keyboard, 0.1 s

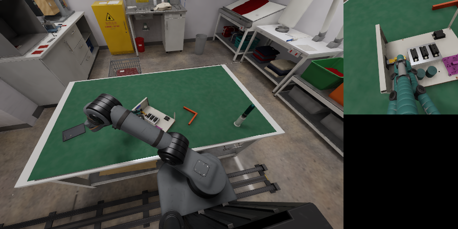R -245 656 512, 46 57 68, 88 -41 -25, 9. Base. Camera 773, 0 80 60, 100 0 0

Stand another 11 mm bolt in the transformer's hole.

> d1 f8 w1 x3
